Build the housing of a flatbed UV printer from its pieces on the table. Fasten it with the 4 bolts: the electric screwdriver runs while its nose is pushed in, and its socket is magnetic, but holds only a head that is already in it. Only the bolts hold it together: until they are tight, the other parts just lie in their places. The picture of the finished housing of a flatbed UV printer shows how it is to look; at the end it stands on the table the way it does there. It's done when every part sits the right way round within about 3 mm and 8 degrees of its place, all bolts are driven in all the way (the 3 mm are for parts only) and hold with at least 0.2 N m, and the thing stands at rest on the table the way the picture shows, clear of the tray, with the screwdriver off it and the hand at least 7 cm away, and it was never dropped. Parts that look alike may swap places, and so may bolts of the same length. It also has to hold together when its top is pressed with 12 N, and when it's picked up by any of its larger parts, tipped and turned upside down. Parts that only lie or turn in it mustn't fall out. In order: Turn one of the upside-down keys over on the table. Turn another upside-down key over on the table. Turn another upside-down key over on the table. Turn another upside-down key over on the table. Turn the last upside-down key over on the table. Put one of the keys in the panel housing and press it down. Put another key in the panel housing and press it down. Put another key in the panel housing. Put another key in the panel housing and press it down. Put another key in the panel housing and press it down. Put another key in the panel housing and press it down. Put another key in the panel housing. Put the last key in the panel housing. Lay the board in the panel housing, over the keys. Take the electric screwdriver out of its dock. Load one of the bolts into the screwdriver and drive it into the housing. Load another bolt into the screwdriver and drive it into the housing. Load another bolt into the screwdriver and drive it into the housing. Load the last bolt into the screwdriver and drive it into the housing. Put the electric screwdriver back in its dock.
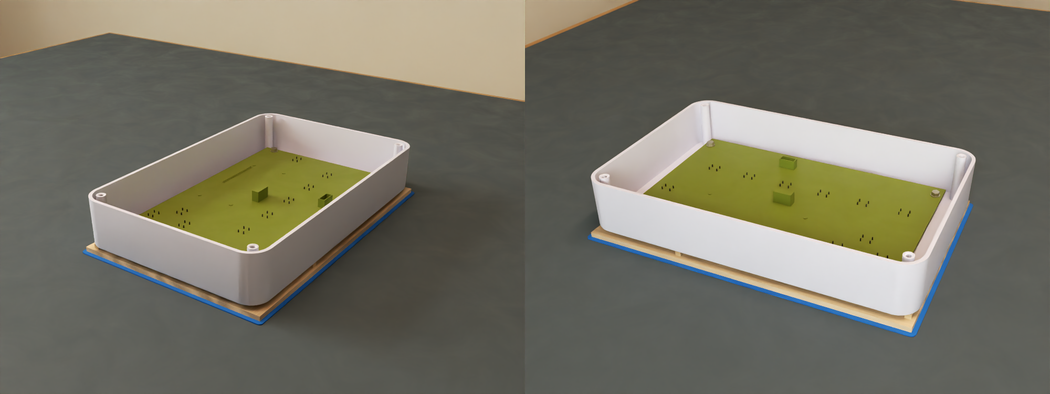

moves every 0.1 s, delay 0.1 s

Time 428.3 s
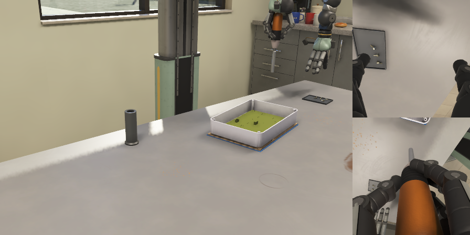C521 R600551610497600503407496537030t500479644i523508647m500527646r477507647e546452567 L671600674500600500566500575117t500570646i523404635m500434649r477409638e656482730

L493502487t500499500m500501500
L494503487t500499500m500501500
L494503488t500499500m500501500
L494503488t500499500m500501500
L493503487
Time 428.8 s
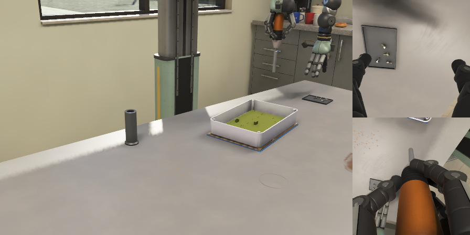C521 R600551610498600503407497537030t500479644i523508647m500527646r477507647e546452567 L668602668500600500566500575114t500568646i523404635m500436649r477409638e657484726

L493503487t500499500m500501500
L493503487
L493503487t500499500m500501500
L493503487
L494503488501500500500t500499499e503503483
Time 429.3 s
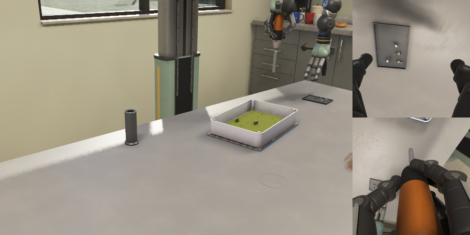C521 R600551610498600503407497537030t500479644i523508647m500527646r477507647e546452567 L665605660500600500566500575111t500566647i523404635m500438649r477409638e659487718

L494503487m500501499
L494503487
L493503489t500499500m500502500
L494503488t500497500m500502500
L495506490m500502500
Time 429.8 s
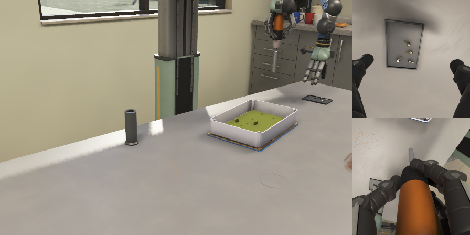C521 R600552610498600503407497537030t500479644i523508647m500527646r477507647e546452567 L662607653500600500566500575108t500565646i523404635m500440648r477409638e660490711

L495509492m500502500
L497513496t500498500m500502500
L498515498
L498510500t500498500m500502500
Rm500482494 L498503500
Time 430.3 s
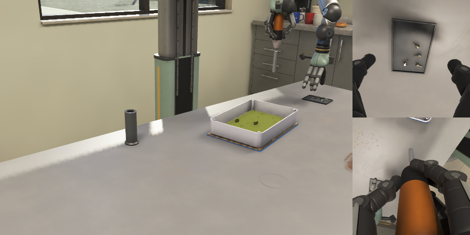C521 R600551610498600503407497537030t500479644i523508647m500527646r477507647e547452567 L661614650500600501566500575101t500561646i523404635m500442648r477409638e659494706

Lt500498500m500502500
hold
Lt500498500m500502500
hold
Lm500502499
Lt500498499m500502499
Lm500502499
Lt500497500m500503500
Lt500496500m500503500
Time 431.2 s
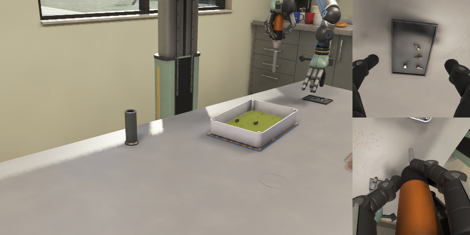C521 R600551610498600503407497537030t500479644i523508647m500527646r477507647e546452567 L661614650500600500566500575092t500557645i523404635m500447647r477409638e659494706

Lt500496500m500504500
Lt500496500
Lt500497500m500503500
Rr500490496 Lt500497500m500503500
Lt500496500m500503500
Lm500503500
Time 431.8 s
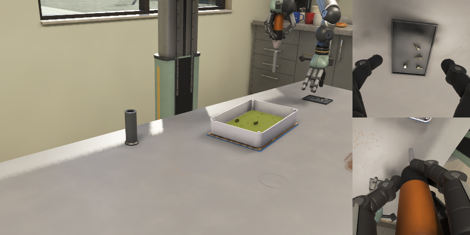C521 R600551610498600503407497537030t500479644i523508647m500527646r477507647e546452567 L661614650500600500566500575082t500552646i523404635m500453647r477409638e659494706

Lt500496500m500503500
Lt500496500m500503500
Lm500503500
Lt500497500m500503500
Lt500497499m500503499
Lt500497499m500503499
Lt500497500m500503500
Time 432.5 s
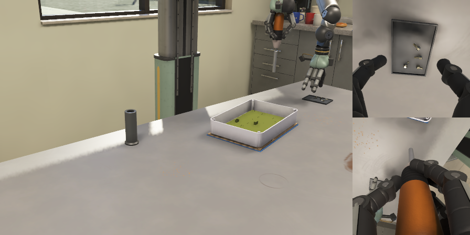C521 R600551610498600503407497537030t500479644i523508647m500527646r477507647e546452567 L661614650500600500566500575066t500544645i523404635m500460646r477409638e659494706

Lt500497500m500503500
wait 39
L499499501500499500500t500496499m500505499r500499500
Ri500489495 L499500501500494500500t500486498m500520496r500500501
L499502501500488499500t500476495i500502501m500534490r500504502
L499505501500482499500t500475493i500504503m500533487r500504502
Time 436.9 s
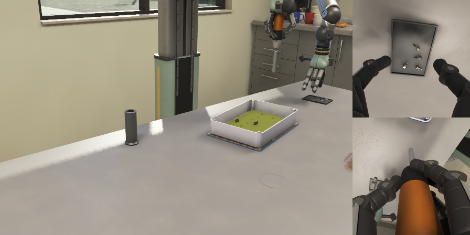C521 R600551610498600503407497537030t500479644i523508647m500527646r477507647e546452567 L661615650500600500561500579044t500535644i523404635m500473644r477408638e659495707

L499506502500477500500t500483493i500505504m500520490r500503502
L499507502500475500500t500484488i500507504m500516474r500507504e499505498
L500507502500474500500t500486478i500504503m500509479r500507504
L499507502500474500500t500489480m500504487r500504502
L499506502500474500500t500492486m500503497r500503501
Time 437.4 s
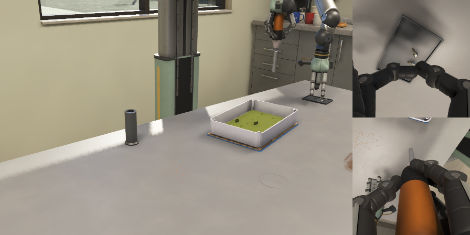C521 R600551610498600503407497537030t500479644i523508647m500527646r477507647e546452567 L661619651500600501520500598000t500512629i523413641m500500620r477417643e658498707

L499506502500476499500t500499502i500488491m500493510r500484490
L499505502500479499500t500502504m500489513r500483489
L499503501499484500500
L499502501499489500500m500492507r500492493
Li500496497r500494495
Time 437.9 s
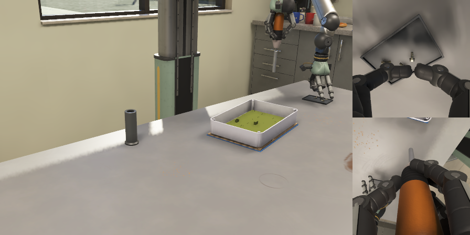C521 R600551610498600503407497537030t500479644i523508647m500527646r477507647e546452567 L661622651500600500481500598005t500514629i523403634m500491628r477402633e657501708

Li500496496m500498502
Li500496496
hold
hold
hold
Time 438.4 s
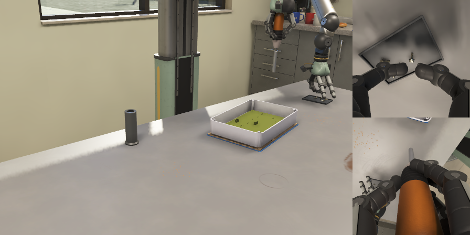C521 R600551610498600503407497537030t500479644i523508647m500527646r477507647e546452567 L661623651500600500479500598008t500514629i523398630m500488631r477397629e657501708

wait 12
L498500501
L497505500500499500500
L497511499
L497512499500499500500
L497510500e499505491
L498508501
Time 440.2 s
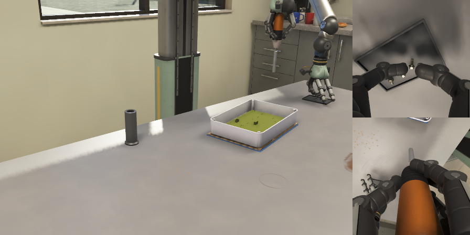C521 R600551610498600503407497537030t500479644i523508647m500527646r477507647e546452567 L660627651499600500477500597008t500514629i523398629m500488631r477397629e656504705

L499507500
Rm500481493
hold
Lt500498500m500501500
Lt500495500m500505500
Lt500495500
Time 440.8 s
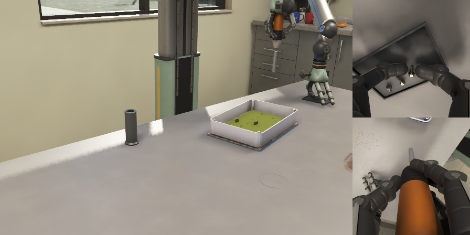C521 R600551610498600503407497537030t500479644i523508647m500527646r477507647e546452567 L660630651500600500478500597008t500514629i523398629m500488631r477397629e656505704

Lt500495500m500505500
Lt500495500m500505500
Ri500489496 Lt500500499m500501499
L499498500t500499498i500502502m500504497r500502501
L499497500t500498497i500505504m500506496r500505504
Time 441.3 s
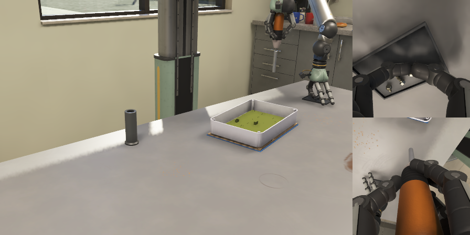C521 R600551610498600503407497537030t500479644i523508647m500527646r477507647e546452567 L660630651500600500478500597000t500509630i523398629m500493631r477397629e656505704

Ri500489495 Li500506505m500505497r500506505
L499495500t500497498i500506505r500506505
L498493500i500506505r500506505
L499489500i500507505r500506505
L499486500i500507504r500507505
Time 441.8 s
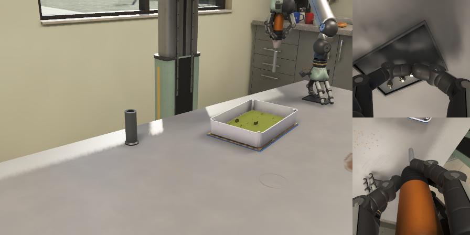C521 R600551610498600503407497537030t500479644i523508647m500527646r477507647e546452567 L660628651500600500478500597000t500510629i523406636m500494630r477406636e656503706

L499490500i500507504r500504503
L499496501i500507504r500501501
Lr500501500
Li500505503r500499499
hold
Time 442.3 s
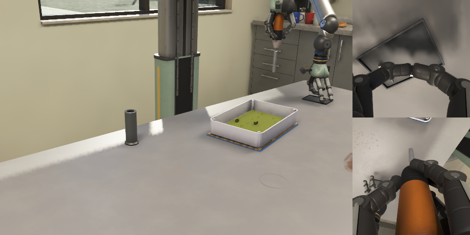C521 R600551610498600503407497537030t500479644i523508647m500527646r477507647e546452567 L660625651500600500478500597000t500510629i523416642m500494630r477411640e657502707

hold
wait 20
Rr500491496 Lm500504498
hold
hold
hold
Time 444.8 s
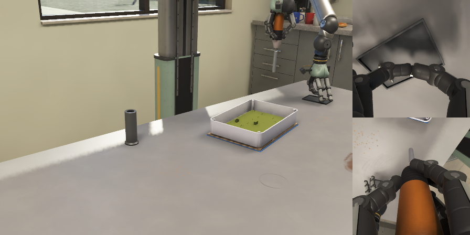C521 R600551610498600503407497537030t500479644i523508647m500527646r477508647e546452567 L660625651500600500478500597000t500510629i523418643m500494630r477413641e657502707

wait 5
L499498500i500499500m500505498
L498491500t500493496i500498499m500510494r500495496
L498480500t500489493m500516489r500495497
L491476498497504499500t500488491i500501500m500518487r500497498
L482477496491510498500t500487491i500503501m500519487
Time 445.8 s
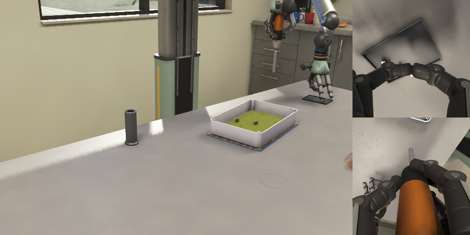C521 R600551610498600503407497537030t500479644i523508647m500527646r477508647e546452567 L659618651500600498480502598000t500509629i523417643m500494630r477411640e658498710

L473483494486515496500i500504502r500499499
L468489494483518494500i500504502
L465492493482519493500r500499499
L465492492482519492500
L465493492482518491500t500488491m500519486r500497498
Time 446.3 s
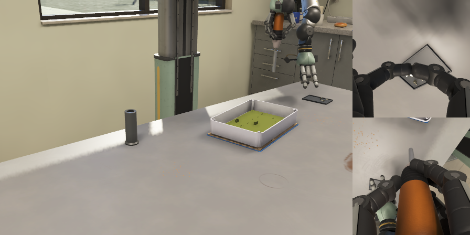C521 R600551610498600503407497537030t500479644i523508647m500527646r477508647e546452567 L645612647505596471510529595000t500509629i523421645m500494631r477415642e655495724

L465493492482518489500
L465493492482518487500e493507511
L465492492482517486500
L465492491482516485500
L465493492482515484500
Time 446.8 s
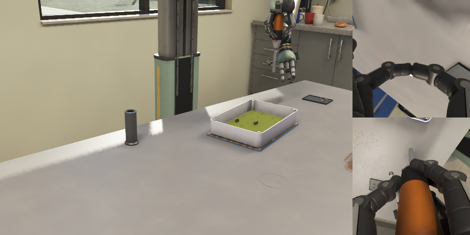C521 R600551610498600503407497537030t500479644i523508647m500527646r477508647e546452567 L626608642509579440547550573000t500509629i523422645m500494631r477414642e651497732

L467494490482514483500
L469494488483513481500
L472494485483512480500e487537484
L475494482483511480500
L478494478483510479500
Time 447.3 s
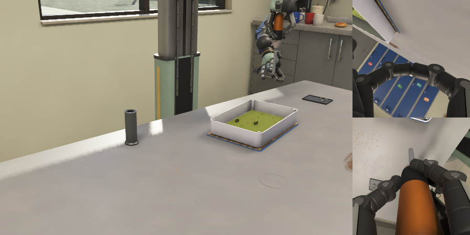C521 R600551610498600503407497537030t500479644i523508647m500527646r477508647e546452567 L610604634513552416578547541000t500509629i523422645m500494631r477414642e645514728

L481495475484508479500
L483495471484506478500
L486495469484505478500
L488494469485504479500
L489495470486502480500e472527484
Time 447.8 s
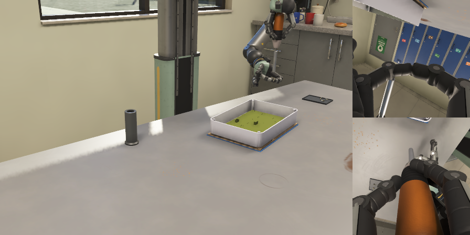C521 R600551610498600503407497537030t500479644i523508647m500527646r477508647e547452567 L601600617515515402597516517000t500509629i523422645m500494631r477414642e631536715

L491497477489501484500e472522493
L493498485492500489500e478515498
L496498492496500494500
hold
hold
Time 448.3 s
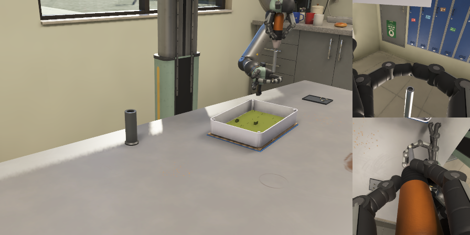C521 R600551610498600503407497537030t500479644i523508647m500527646r477508647e547452567 L599599609515500401599501515000t500509629i523422645m500494631r477414642e622543713

L499499500500500500500
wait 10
Rt500527486
hold
hold
Rr500491497
Rt500527487
Ri500488495
hold
hold
hold
hold
R498499500
R498505499
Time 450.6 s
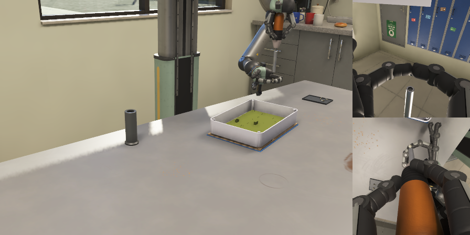C521 R600551610498600503407497537030t500480644i523508647m500527646r477508647e547452567 L599599609515500401599501515000t500509629i523422645m500494631r477414642e622543713

R498512498501500500500
R499512498
R499509499r500490496
hold
R498500501
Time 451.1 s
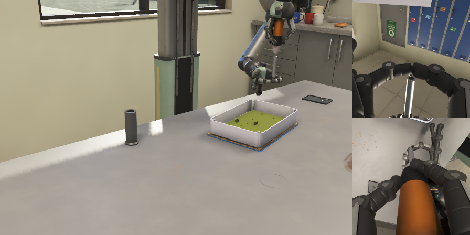C521 R600557609497600504407496537030t500480644i523508647m500527646r477508647e547456567 L599599609515500401599501515000t500509629i523422645m500494631r477414642e622543713

hold
hold
hold
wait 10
R499500500
R499501500
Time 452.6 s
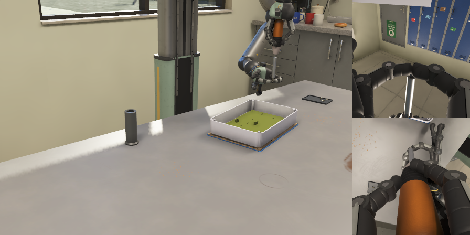C521 R600558609498600504407496537030t500480644i523508647m500527646r477508647e547456567 L599599609515500401599501515000t500509629i523422645m500494631r477413642e622543713

R499502500
R498501500
hold
hold
hold
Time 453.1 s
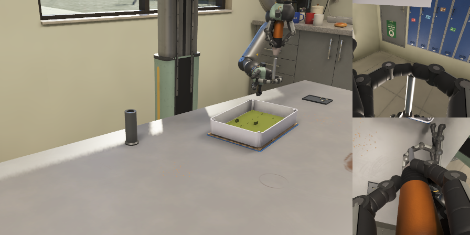C521 R600559609498600504407496537030t500480644i523508647m500527646r477507647e547457567 L599599609515500401599501515000t500509629i523422645m500494631r477413642e622543713

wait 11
L499498500
L500498499e498500504
L500498500
L499499502e498500507
L498499502
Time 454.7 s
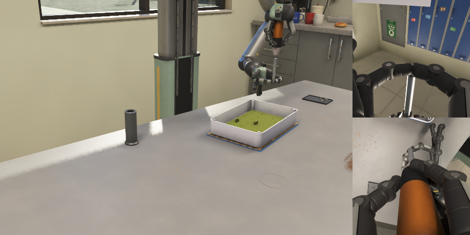C521 R600559609498600504407497537030t500480644i523508647m500527646r477507647e547457567 L599599609515500401599501515000t500509629i523422645m500495631r477413642e621544715

L497498502
Rr500490495 L496498500
L497499498
L499499498500504500500
Rr500490496 L501499499500508500500
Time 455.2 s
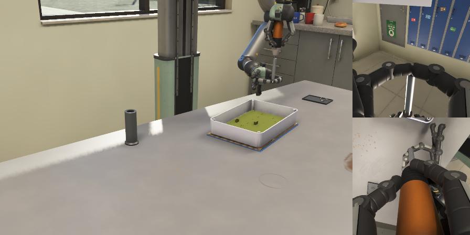C521 R600559609497600504407496537030t500480644i523508647m500527646r477507647e547457567 L598599609513500401599501513000t500509629i523422645m500495631r477413642e621543715

L502499501500513499500
L501499502500517499500
L501499502500518500500
L500499501500519500500
L498500501501519500500
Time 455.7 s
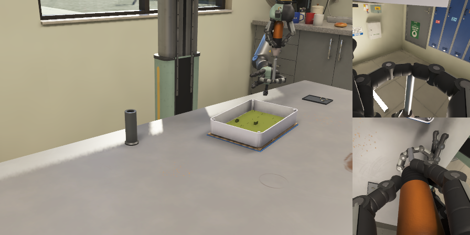C521 R600559609497600504407496537030t500480644i523508647m500527646r477507647e547457567 L599599609483499401599500483000t500509629i523422645m500495631r477413642e632535714

Rt500526487 L499500500501519500500
L500500500500519500500
L500499500500519500500
L500499500500519499500
L500499499500519499500
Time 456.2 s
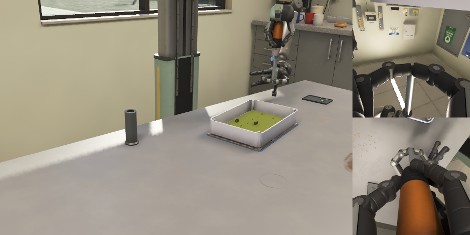C521 R600559609497600504407496537030t500480644i523508647m500527646r477508647e547457567 L598599609453500412588501453000t500509629i523422645m500495631r477413642e639530709

L500499499500519500500
L500499499500519500500
L500499499500519500500
L499499499500519500500
L499499499500516499500
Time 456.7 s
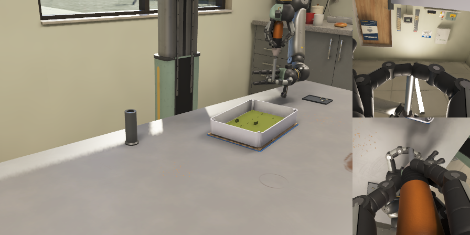C521 R600559609497600504407496537030t500480644i523508647m500527646r477507647e547457567 L599599610423499436564501423000t500509629i523422645m500495631r477413642e643527696

L498499499500512499500
L498499500500505500500
L498499501500497500500
R499498501 L498499501500492500500
L498499501500490500500
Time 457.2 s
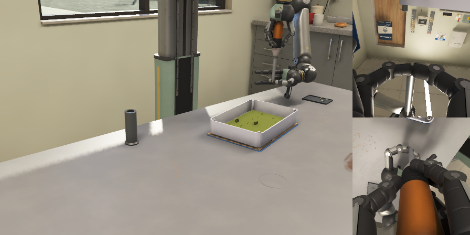C521 R600559609497600504407496537030t500480644i523508647m500527646r477507647e548457567 L598599609420500440560500420000t500509629i523422645m500495631r477413642e643527694

L498499501500493500500
Lm500518487
Ri500488494
L498499499
R498498500500500499500
